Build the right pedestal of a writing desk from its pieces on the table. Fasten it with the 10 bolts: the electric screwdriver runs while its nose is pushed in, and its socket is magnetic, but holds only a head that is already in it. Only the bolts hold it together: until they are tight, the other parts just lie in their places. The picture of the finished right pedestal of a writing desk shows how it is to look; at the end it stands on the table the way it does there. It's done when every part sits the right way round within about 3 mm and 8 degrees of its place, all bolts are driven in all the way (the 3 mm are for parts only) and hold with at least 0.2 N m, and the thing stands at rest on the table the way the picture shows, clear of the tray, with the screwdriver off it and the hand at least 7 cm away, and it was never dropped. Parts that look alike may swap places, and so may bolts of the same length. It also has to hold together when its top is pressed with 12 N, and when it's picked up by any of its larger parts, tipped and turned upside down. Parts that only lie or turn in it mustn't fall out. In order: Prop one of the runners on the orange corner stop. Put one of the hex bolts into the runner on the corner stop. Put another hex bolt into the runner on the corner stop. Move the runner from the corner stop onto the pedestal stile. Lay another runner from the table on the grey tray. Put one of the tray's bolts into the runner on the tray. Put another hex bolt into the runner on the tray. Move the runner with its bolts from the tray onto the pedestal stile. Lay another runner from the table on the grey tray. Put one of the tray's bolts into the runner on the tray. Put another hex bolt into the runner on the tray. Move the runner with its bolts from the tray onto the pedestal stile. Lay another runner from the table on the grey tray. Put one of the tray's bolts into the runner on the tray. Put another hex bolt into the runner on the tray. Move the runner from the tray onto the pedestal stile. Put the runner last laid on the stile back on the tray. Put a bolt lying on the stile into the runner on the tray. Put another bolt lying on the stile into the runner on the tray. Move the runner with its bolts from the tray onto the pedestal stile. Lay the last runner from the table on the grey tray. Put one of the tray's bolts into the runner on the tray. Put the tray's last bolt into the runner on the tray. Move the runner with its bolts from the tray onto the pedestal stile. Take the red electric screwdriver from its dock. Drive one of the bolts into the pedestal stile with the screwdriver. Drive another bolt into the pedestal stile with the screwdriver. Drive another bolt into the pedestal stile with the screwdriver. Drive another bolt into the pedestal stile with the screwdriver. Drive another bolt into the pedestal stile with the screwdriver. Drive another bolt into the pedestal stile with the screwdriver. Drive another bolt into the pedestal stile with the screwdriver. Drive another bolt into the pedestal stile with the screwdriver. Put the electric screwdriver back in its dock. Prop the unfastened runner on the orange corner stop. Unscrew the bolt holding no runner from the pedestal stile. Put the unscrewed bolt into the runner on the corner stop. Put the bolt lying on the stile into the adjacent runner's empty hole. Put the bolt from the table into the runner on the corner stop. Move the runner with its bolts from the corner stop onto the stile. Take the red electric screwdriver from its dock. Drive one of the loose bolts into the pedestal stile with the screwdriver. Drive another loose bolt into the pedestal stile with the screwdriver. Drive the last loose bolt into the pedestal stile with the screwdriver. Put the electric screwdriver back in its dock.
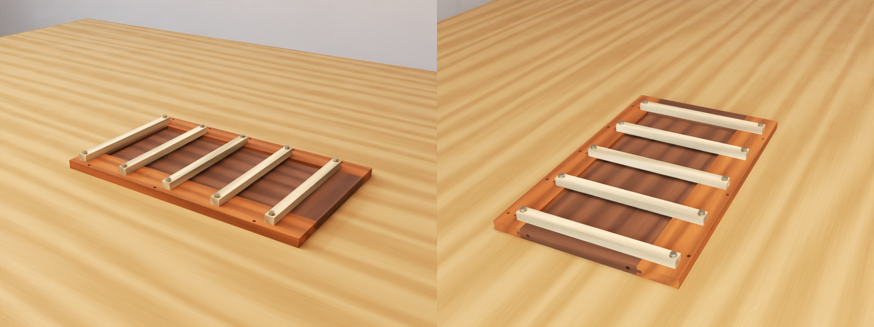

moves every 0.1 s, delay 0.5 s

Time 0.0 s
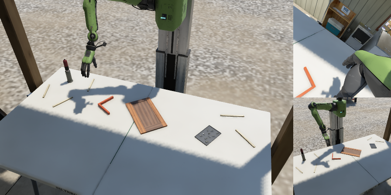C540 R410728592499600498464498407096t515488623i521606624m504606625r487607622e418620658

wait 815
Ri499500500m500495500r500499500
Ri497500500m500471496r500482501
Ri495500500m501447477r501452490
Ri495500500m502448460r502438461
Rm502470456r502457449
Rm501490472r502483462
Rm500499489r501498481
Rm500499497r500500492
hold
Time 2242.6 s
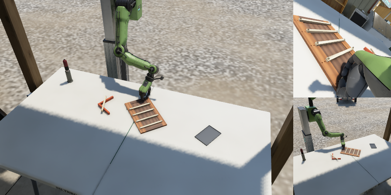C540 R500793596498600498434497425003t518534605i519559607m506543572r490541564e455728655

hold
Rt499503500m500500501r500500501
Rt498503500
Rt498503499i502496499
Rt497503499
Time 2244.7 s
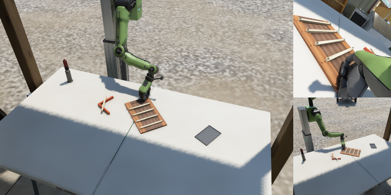C540 R499793596498600498434497425003t517534605i520559607m506544576r490541568e455728655

Rt498503499i501496498
Rt498503499i502496498
Rt497503499
Rt497504499i502496499
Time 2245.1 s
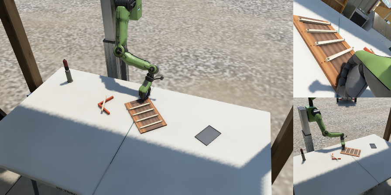C540 R500793596498600498434497425000t519537605i519554607m506544576r490541568e455728655

Ri502496499
Rt499504499
hold
Rt497498501i502501500
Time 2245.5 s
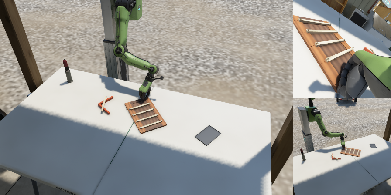C540 R500793596498600498434497425000t517538605i520554607m506544576r490541568e455728655

Rt496496501i504503501
Ri504504501
Rt501497500i500504500
Rt505497500i495504500
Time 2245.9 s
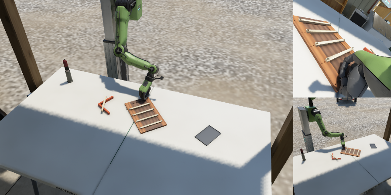C540 R500793596498600498434497425000t513540605i523552607m506544576r490541568e455728655

Rt508497500i492504500
Rt507498500i493502500
Rt505501499i497498499
Rt502503499i500495499
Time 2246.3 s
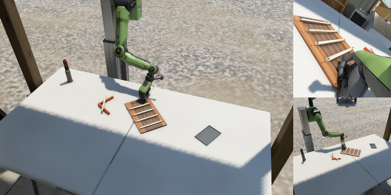C540 R500793596498600498434497425000t509537605i527555608m506544576r490541568e455728655

Rt500505499i501493499
hold
Rt499503500
Rt499503500
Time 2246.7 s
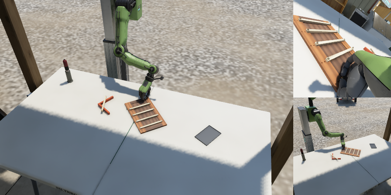C540 R500793596498600498434497425003t517534605i519559607m506544576r490541568e455728655

Rt498503499i502496498
Rt497503499
Rt497503499i502496499
Rt498503499i502496499
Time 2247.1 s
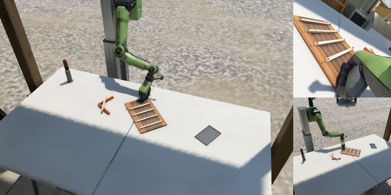C540 R500793596498600498434497425000t518537605i519554607m506544576r490541568e455728655

Rt498504499
hold
Rt497500501i501500500
Rt496497501i503503501
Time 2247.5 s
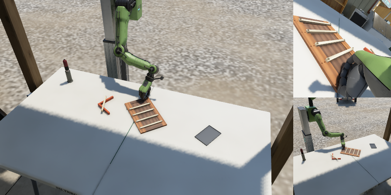C540 R500793596498600498434497425000t515538605i521553607m506544576r490541568e455728655

Rt496496501i504504501
Rt499496500i501504500
Rt504497500i497504500
Rt508497500i493504500
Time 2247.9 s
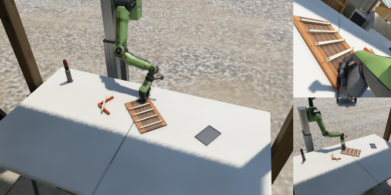C540 R500793596498600498434497425000t512540605i523551607m506544576r490541568e455728655

Rt508498500i493503500
Rt506500499i496500499
Rt502502499i498496499
Rt500505499i500493499
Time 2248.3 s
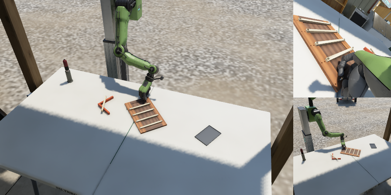C540 R499793596498600498434497425000t509536605i526556607m506544576r490541568e455728655

Ri501494499
hold
Rt499503500i501496499
hold
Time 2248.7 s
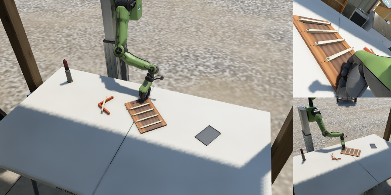C540 R499793596498600498434497425003t518534605i519559607m506544576r490541568e455728655

Rt498503499i502497499
Rt498504499i502496499
Rt497504499i502496499
Rt498504499
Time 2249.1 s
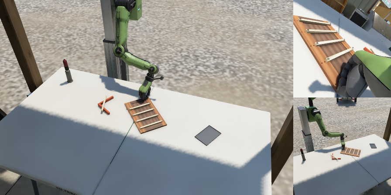C540 R500793596498600498434497425000t518537605i519554607m506544576r490541568e455728655

Ri501496499
Rt499500500i502499500
Rt497498501i503502500
Rt495496501i503504501
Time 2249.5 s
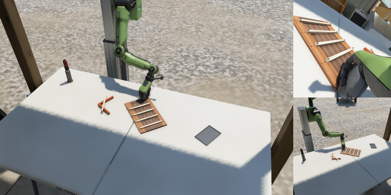C540 R500793596498600498434497425000t515538605i522553607m506544576r490541568e455728655

Rt497497500i502504500
Rt502497500i499504500
Rt507497500i495504500
Rt509497500i493503500
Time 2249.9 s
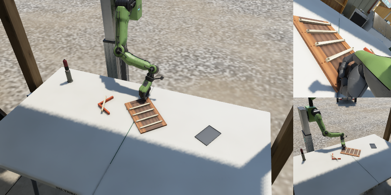C540 R500793596498600498434497425000t512539605i524551607m506544576r490541568e455728655

Rt507499500i494501500
Rt503501499i497498499
Rt501504499i500495499
Rt500505499i501493499
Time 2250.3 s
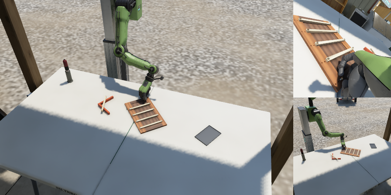C540 R499793596498600498434497425000t510536605i525556607m506544576r490541568e455728655

Rt499504500
hold
hold
Rt498503499i501497499
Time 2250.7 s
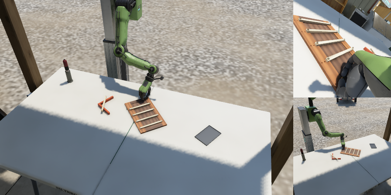C540 R499793596498600498434497425001t518535605i519557607m506544576r490541568e455728655

Ri502496499
Rt497504499i502496499
Ri502496499
Rt498504499
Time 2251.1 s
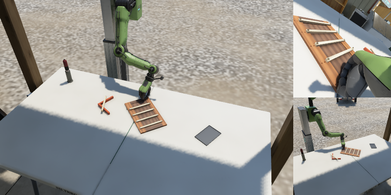C540 R500793596498600498434497425000t517537605i519554607m506544576r490541568e455728655

Ri501497499
Rt497499500i502501500
Rt495496501i504504501
Ri504505501
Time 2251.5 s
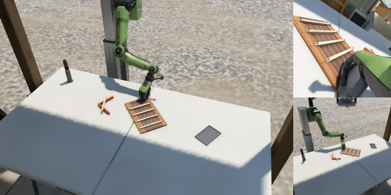C540 R500793596498600498434497425000t515538605i522553607m506544576r490541568e455728655

Rt500497500i501505500
Rt505498500i496504500
Rt508498500i492504500
Rt508498500i493502500
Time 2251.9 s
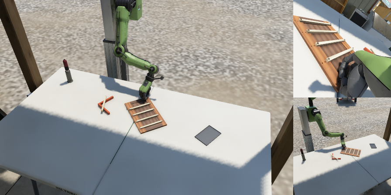C540 R500793596498600498434497425000t512539605i524551607m506544576r490541568e455728655

Rt505500499i496499499
Rt502502499i499495499
Rt500505499i500493499
Ri501494499
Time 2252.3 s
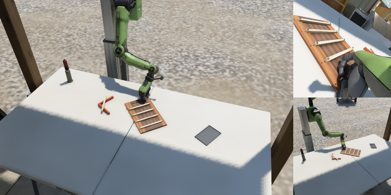C540 R499793596498600498434497425001t512535605i524558607m506544576r490541568e455728655

Rt499503500
hold
Rt498503499i501497499
Rt498503499i502496499
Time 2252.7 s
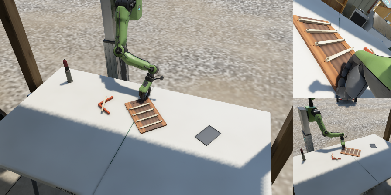C540 R499793596498600498434497425000t519535605i519556607m506544576r490541568e455728655

Rt497503499i502496499
Rt497504499i502496499
hold
Ri501496499
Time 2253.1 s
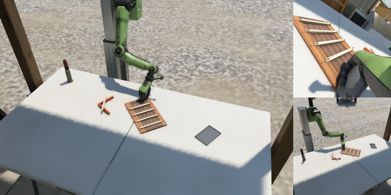C540 R500793596498600498434497425000t518537605i519554607m506544576r490541568e455728655

Rt498500500i502500500
Rt496497501i503502501
Rt496496501i504504501
Rt499497500i502504500
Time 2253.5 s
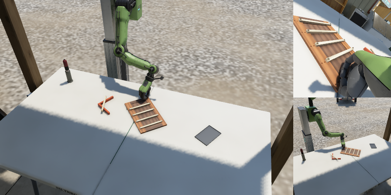C540 R500793596498600498434497425000t513539605i522552607m506544576r490541568e455728655

Rt503497500i498504500
Rt507497500i494504500
Rt508498500i492503500
Ri494500500
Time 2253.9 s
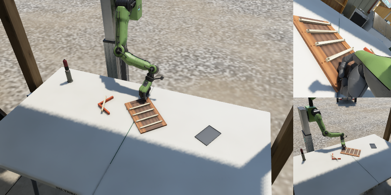C540 R500793596498600498434497425000t510538605i525553607m506544576r490541568e455728655

Rt503502499i498497499
Rt501504499i500494499
Rt501505500i501494499
Rt500504500i501495499
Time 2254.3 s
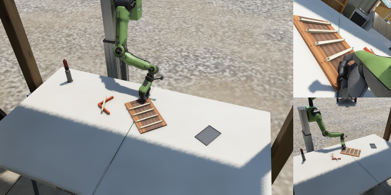C540 R500793596498600498434497425002t514534605i523558608m506544576r490541568e455728655

Rt499503500
Rt498503499
Rt498503499i502496499
Rt497503499
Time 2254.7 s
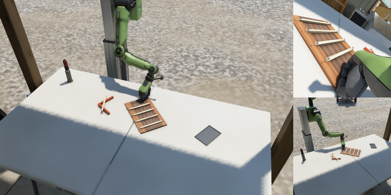C540 R499793596498600498434497425000t518536605i519555607m506544576r490541568e455728655

Ri502496499
Rt498504499
Ri501496499
Rt499504499
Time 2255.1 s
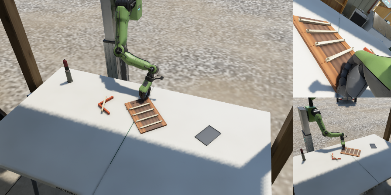C540 R500793596498600498434497425000t517538605i519554607m506544576r490541568e455728655

Rt497499500i503501500
Rt495496500i504505500
Rt496496500
Rt501497500i500505500
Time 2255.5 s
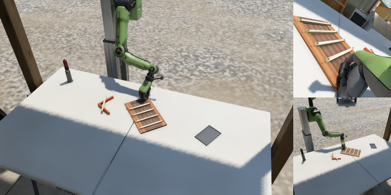C540 R500793596498600498434497425000t514539605i522552607m506544576r490541568e455728655

Rt506497500i496504500
Rt508497500i492504500
Rt507499500i493501500
Rt504501500i496498500
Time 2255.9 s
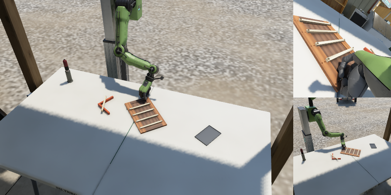C540 R499793596498600498434497425000t510537605i526554607m506544576r490541568e455728655

Rt502503500i500495500
Rt500505499i501493499
hold
Rt499503499
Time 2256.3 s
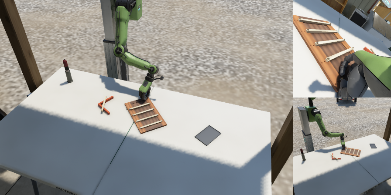C540 R499793596498600498434497425003t516534605i521559607m506544576r490541568e455728655

Rt499503499
Rt498503499i502496499
Rt497503499
Rt497504499i502496499
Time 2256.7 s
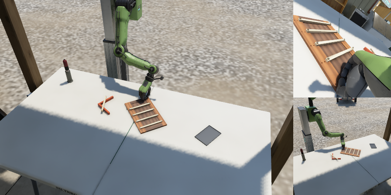C540 R499793596498600498434497425000t518537605i519555607m506544576r490541568e455728655

Ri502496499
Rt499504499
Ri501496499
Rt498499500i502500500
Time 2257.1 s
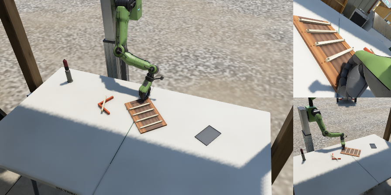C540 R500793596498600498434497425000t516537605i520554607m506544576r490541568e455728655

Rt496497500i503503500
Rt496496501i503505501
Rt499497500i501505500
Rt504497500i497504500
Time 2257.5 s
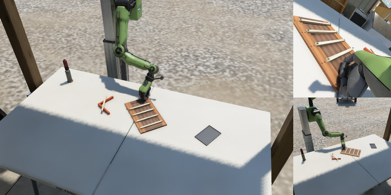C540 R500793596498600498434497425000t513539605i523552607m506544576r490541568e455728655

Rt508497500i494504500
R500499500t508498500i493502500
Rt505500500i495500500
Rt502502500i498496499
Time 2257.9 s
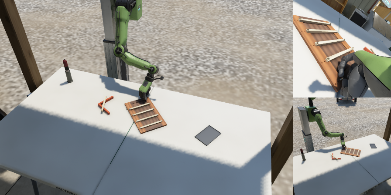C540 R499793596498600498434497425000t509537605i527555607m506544576r490541568e455728655

Rt500505499i500494499
Ri501493499
hold
Rt499503500
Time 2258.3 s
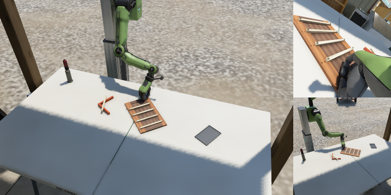C540 R499793596498600498434497425003t517534605i520559607m506544576r490541568e455728655

Ri501497499
Rt498503499i502497498
Rt497504499
Ri502496499
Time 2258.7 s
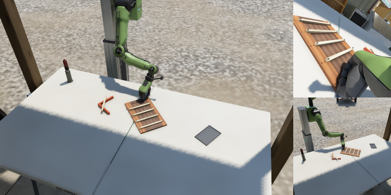C540 R499793596498600498434497425000t518537605i519554607m506544576r490541568e455728655

Rt498504499i502496499
Rt499504499
Rt498500500i502499500
Rt497498501i502502500
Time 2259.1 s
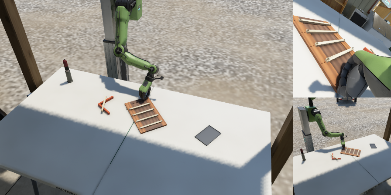C540 R500793596498600498434497425000t516538605i521553607m506544576r490541568e455728655

Rt496496501i503504501
hold
Rt502497500i499504500
Rt507497500i495504500
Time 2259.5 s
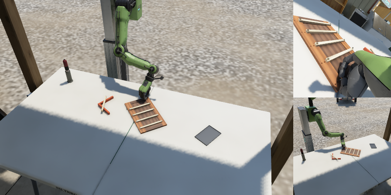C540 R499793596498600498434497425000t513540605i524552607m506544576r490541568e455728655

Rt509497500i492503500
Rt507499500
Rt503501499i497498499
Rt501504499i500495499
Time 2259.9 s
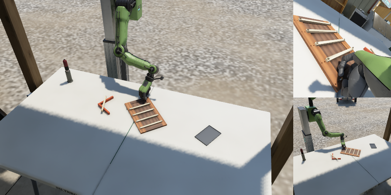C540 R499793596498600498434497425000t509537605i527555608m506544576r490541568e455728655

Rt500505499i501493499
Rt499504500
hold
Rt498502499
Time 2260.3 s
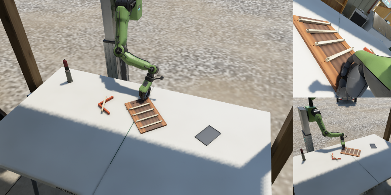C540 R499793596498600498434497425002t518534605i519559607m506544576r490541568e455728655

Rt498503499i501496499
Ri502496498
Rt498503499i503496498
Rt498504499
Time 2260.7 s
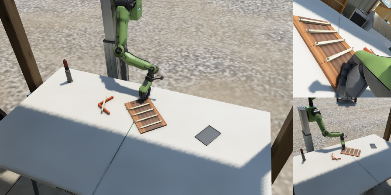C540 R499793596498600498434497425000t518537605i519554607m506544576r490541568e455728655

Rt498504499i501496499
hold
Rt497499501i502500501
Rt496496501i504503500
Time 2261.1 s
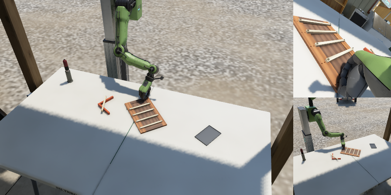C540 R500793596498600498434497425000t516538605i521553607m506544576r490541568e455728655

Rt496496501i504504500
Rt500497500i501504500
Rt505498500i496504500
Rt508498500i493504500
